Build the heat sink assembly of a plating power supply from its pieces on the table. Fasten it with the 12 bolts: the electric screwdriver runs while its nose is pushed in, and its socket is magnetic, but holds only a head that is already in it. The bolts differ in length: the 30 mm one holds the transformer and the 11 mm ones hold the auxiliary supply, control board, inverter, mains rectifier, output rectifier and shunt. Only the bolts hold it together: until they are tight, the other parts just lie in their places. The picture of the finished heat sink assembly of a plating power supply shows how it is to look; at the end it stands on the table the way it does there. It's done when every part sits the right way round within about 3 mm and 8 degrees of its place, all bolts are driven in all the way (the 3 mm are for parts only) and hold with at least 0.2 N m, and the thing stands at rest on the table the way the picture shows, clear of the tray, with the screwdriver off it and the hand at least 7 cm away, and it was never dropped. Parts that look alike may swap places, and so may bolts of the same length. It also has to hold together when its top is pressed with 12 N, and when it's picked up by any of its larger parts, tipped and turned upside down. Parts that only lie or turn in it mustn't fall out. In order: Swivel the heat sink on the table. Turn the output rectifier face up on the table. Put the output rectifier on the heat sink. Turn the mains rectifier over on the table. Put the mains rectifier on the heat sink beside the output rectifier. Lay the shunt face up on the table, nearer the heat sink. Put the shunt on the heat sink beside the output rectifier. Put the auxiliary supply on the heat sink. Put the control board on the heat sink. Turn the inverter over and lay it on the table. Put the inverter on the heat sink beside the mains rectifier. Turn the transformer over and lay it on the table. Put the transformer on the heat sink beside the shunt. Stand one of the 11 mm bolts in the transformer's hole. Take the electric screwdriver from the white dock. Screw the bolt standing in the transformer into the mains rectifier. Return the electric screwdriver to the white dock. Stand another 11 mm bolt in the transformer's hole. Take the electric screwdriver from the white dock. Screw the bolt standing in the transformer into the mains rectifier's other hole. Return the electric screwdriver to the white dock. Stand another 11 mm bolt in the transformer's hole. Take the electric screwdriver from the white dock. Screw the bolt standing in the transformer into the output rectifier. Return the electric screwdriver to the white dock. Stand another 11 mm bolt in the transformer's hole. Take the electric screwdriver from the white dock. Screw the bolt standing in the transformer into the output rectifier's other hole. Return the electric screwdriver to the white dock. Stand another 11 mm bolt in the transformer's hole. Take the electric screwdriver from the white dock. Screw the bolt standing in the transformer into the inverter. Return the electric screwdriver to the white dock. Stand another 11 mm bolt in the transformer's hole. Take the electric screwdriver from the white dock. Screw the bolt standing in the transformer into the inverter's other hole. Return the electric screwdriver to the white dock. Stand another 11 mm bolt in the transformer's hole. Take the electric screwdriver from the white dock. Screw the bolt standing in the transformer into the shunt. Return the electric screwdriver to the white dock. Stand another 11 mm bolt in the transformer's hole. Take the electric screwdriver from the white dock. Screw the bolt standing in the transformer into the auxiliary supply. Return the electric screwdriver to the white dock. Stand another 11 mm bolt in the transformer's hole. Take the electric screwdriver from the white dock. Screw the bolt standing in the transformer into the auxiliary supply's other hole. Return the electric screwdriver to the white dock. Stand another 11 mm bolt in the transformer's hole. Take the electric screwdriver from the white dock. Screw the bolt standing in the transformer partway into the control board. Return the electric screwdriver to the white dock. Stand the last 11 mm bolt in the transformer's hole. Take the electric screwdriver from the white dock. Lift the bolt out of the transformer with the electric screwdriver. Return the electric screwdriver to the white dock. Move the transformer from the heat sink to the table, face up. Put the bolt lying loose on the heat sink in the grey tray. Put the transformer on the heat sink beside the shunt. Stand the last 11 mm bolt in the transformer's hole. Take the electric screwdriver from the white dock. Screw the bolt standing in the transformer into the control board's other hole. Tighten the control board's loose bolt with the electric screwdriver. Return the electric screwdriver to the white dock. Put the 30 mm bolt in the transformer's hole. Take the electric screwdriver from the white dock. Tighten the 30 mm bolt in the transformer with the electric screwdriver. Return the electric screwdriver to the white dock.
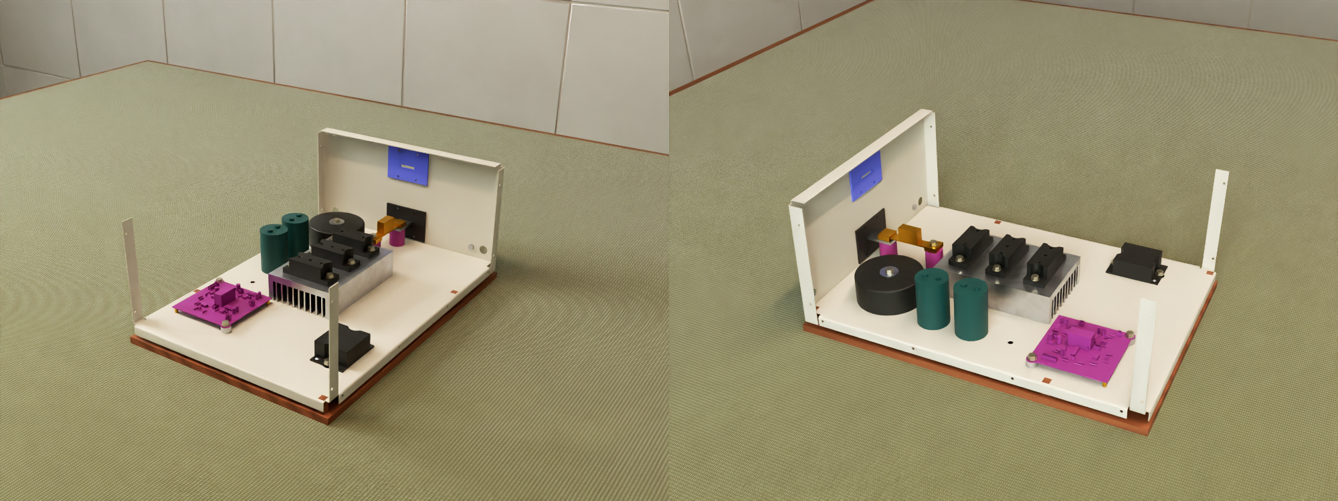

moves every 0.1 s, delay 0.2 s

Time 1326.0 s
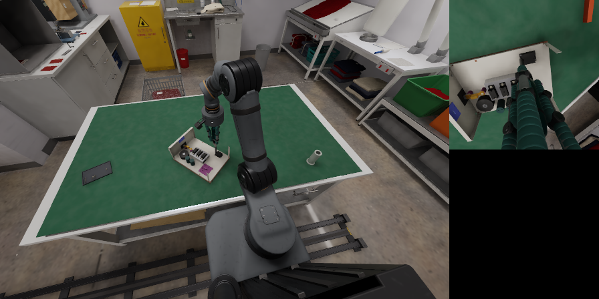C553 R489655387500600498600499495030e511549344

R501500500
R501500501
R500499501
hold
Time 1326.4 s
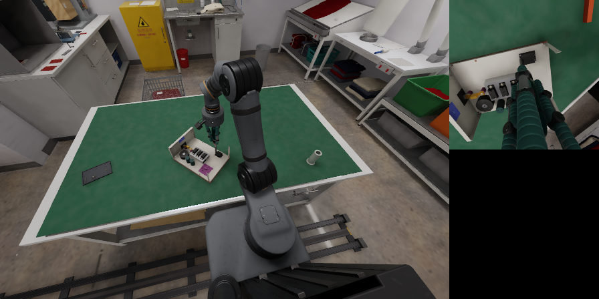C553 R489655386500600499600500495030e512549343

R499499500
hold
R500500499
hold
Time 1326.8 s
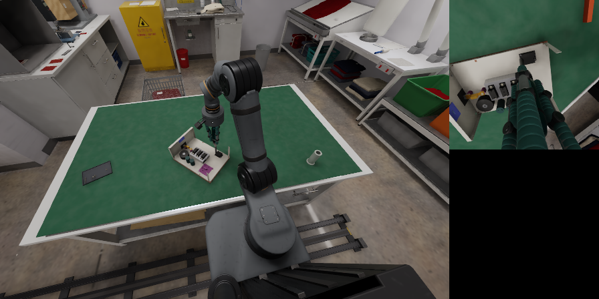C553 R489655387500600499600500495030e512549344

hold
R500500501
hold
hold
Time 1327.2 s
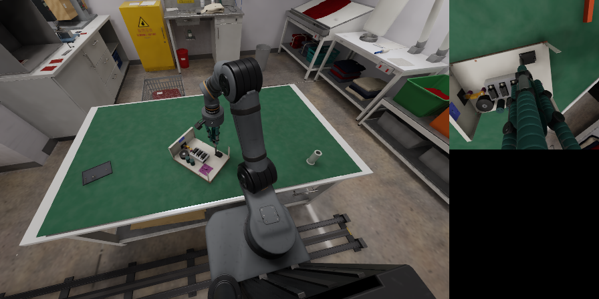C553 R489655386500600499600500495030e512549344

hold
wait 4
R500501500
R500502500
R500503500
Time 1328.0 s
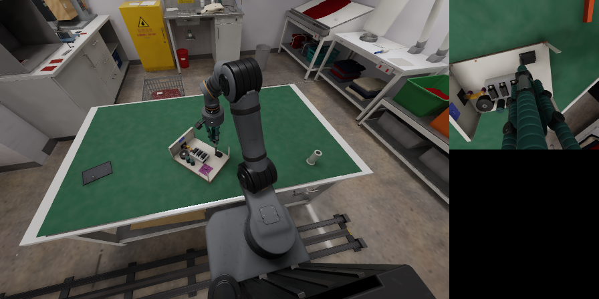C553 R489655387500600499600500495030e511549344

R500503500
hold
R500503500
hold
